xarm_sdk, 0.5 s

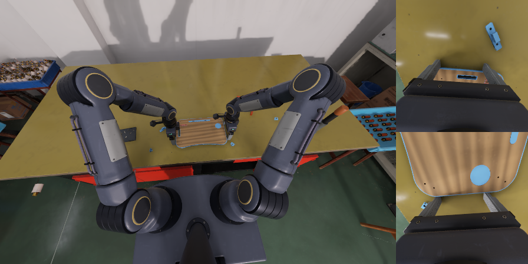R 453 -225 14, 0 -1 -100, 100 0 0, 104. L 447 105 16, -1 1 -100, 100 0 -1, 104. Base. Camera 41 -7 719, 51 -4 -86, -9 -100 0
right.set_servo_cartesian([452.7, -224.6, 14.2, 179.7, 0.4, 89.8])
right.set_gripper_position(804)
left.set_servo_cartesian([446.9, 104.8, 16.4, -179.5, -0.6, 90.0])
left.set_gripper_position(804)
base.move(0.0, 0.0, 0.0)

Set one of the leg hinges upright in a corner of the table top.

right.set_servo_cartesian([452.8, -236.0, 36.6, 179.8, -0.1, 90.0])
right.set_gripper_position(780)
left.set_servo_cartesian([445.5, 116.0, 35.3, -179.8, 0.3, 89.9])
left.set_gripper_position(742)
